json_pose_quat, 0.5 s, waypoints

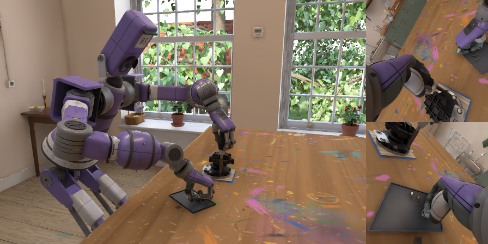R 554 -192 761, 1 1 -100, 82 57 1, 0, tips 18 36 106, 18 58 108, 7 44 74, -10 40 66. L 585 -3 911, -3 20 -98, -86 50 13, 21, tips 12 -30 123, 22 -66 124, 5 -65 124, -10 -43 56. Base. Camera 816 -1068 1256, -34 91 -22, 94 34 -1
{"right": {"position": [0.554, -0.192, 0.761], "rotation": [0.002, 0.461, 0.887, 0.004], "gripper": 0.000, "thumb": [0.018, 0.036, 0.106], "index": [0.018, 0.058, 0.108], "middle": [0.007, 0.044, 0.074], "ring": [-0.010, 0.040, 0.066]}, "left": {"position": [0.585, -0.003, 0.911], "rotation": [0.035, -0.492, 0.865, 0.097], "gripper": 0.021, "thumb": [0.012, -0.030, 0.123], "index": [0.022, -0.066, 0.124], "middle": [0.005, -0.065, 0.124], "ring": [-0.010, -0.043, 0.056]}, "base": [0.000, 0.000, 0.000]}

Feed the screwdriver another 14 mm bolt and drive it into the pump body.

{"right": {"position": [0.554, -0.192, 0.759], "index": [0.018, 0.058, 0.107], "middle": [0.006, 0.044, 0.074], "ring": [-0.010, 0.040, 0.065]}, "left": {"position": [0.574, 0.021, 0.909], "rotation": [0.031, -0.499, 0.866, 0.006], "gripper": 0.006, "thumb": [0.019, -0.068, 0.104], "index": [0.020, -0.045, 0.116], "middle": [0.006, -0.051, 0.117], "ring": [-0.010, -0.042, 0.056]}}
